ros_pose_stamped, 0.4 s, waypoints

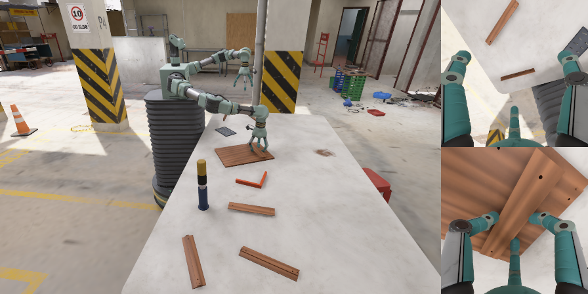R 566 -472 24, -2 0 -100, 96 29 -2, 54, tips 0 -37 147, 29 18 147, -29 17 146. L 533 98 280, 0 0 -100, 0 -100 0, 142, tips 0 82 147, 71 -41 147, -71 -41 147. Base. Camera 299 -1728 702, 2 88 -47, 100 -3 0
right_pose: {position: {x: 0.5656, y: -0.4718, z: 0.0244}, orientation: {x: -0.597, y: -0.802, z: 0.005, w: 0.009}}
right_gripper: {position: 0.0538}
right_thumb: {thumb_x: 0.0000, thumb_y: -0.0370, thumb_z: 0.1472}
right_index: {index_x: 0.0292, index_y: 0.0176, index_z: 0.1466}
right_middle: {middle_x: -0.0288, middle_y: 0.0174, middle_z: 0.1462}
left_pose: {position: {x: 0.5330, y: 0.0978, z: 0.2796}, orientation: {x: 1.000, y: -0.001, z: 0.000, w: 0.001}}
left_gripper: {position: 0.1421}
left_thumb: {thumb_x: 0.0000, thumb_y: 0.0820, thumb_z: 0.1466}
left_index: {index_x: 0.0711, index_y: -0.0410, index_z: 0.1465}
left_middle: {middle_x: -0.0711, middle_y: -0.0410, middle_z: 0.1465}
base: {forward: 0.0000, left: 0.0000, turn_left: 0.000}

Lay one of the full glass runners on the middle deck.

right_pose: {position: {x: 0.5659, y: -0.4719, z: 0.0234}, orientation: {x: -0.596, y: -0.803, z: 0.006, w: 0.009}}
right_gripper: {position: 0.0601}
right_thumb: {thumb_x: 0.0000, thumb_y: -0.0399, thumb_z: 0.1472}
right_index: {index_x: 0.0324, index_y: 0.0190, index_z: 0.1465}
right_middle: {middle_x: -0.0317, middle_y: 0.0190, middle_z: 0.1460}
left_pose: {position: {x: 0.5331, y: 0.0977, z: 0.2795}, orientation: {x: 1.000, y: -0.001, z: -0.001, w: 0.001}}
base: {forward: 0.0000, left: 0.0002, turn_left: 0.000}
